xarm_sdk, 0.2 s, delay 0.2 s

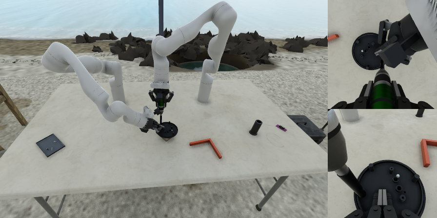R 428 -41 80, -29 69 -66, 92 40 0, 0. L 383 -37 218, 1 0 -100, -18 -98 0, 30. Camera 1085 -98 741, -78 9 -62, 9 100 2
right.set_servo_cartesian([427.9, -40.9, 80.1, 179.6, -48.4, 113.7])
right.set_gripper_position(0)
left.set_servo_cartesian([383.3, -36.6, 217.8, -179.8, -0.5, -10.2])
left.set_gripper_position(299)

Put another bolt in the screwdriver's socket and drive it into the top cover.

right.set_servo_cartesian([426.0, -41.2, 73.5, 180.2, -48.2, 113.3])
left.set_servo_cartesian([383.6, -36.7, 214.5, -179.8, 2.6, -10.2])
left.set_gripper_position(1)
